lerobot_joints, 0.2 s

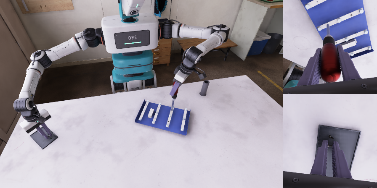R joints 55 72 -67 72 -96 77 -46, 435 -562 22, 0 0 -100, 69 -72 0, 11. L joints 98 51 -94 105 -69 88 100, 402 187 196, -19 -20 -96, 72 -69 0, 34. Torso joints 345. Base. Camera 1037 -87 801, -73 10 -68, 17 98 -4
{"right_j1.pos": 55.1, "right_j2.pos": 72.4, "right_j3.pos": -67.1, "right_j4.pos": 71.5, "right_j5.pos": -96.2, "right_j6.pos": 77.0, "right_j7.pos": -45.9, "right_grip.pos": 9, "left_j1.pos": 98.4, "left_j2.pos": 50.9, "left_j3.pos": -94.1, "left_j4.pos": 105.4, "left_j5.pos": -69.0, "left_j6.pos": 88.1, "left_j7.pos": 100.1, "left_grip.pos": 27, "t1.pos": 344.8, "forward.pos": 0.0, "left.pos": 0.0, "turn_left.pos": 0.0}

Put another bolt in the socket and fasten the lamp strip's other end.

{"right_j1.pos": 54.8, "right_j2.pos": 72.9, "right_j3.pos": -67.1, "right_j4.pos": 71.6, "right_j5.pos": -95.8, "right_j6.pos": 76.8, "right_j7.pos": -46.2, "right_grip.pos": 0, "left_j1.pos": 98.2, "left_j2.pos": 50.7, "left_j3.pos": -94.2, "left_j4.pos": 105.2, "left_j5.pos": -69.1, "left_j6.pos": 88.0, "left_j7.pos": 100.1, "left_grip.pos": 19, "t1.pos": 344.9, "forward.pos": -0.1, "left.pos": 0.0, "turn_left.pos": 0.0}
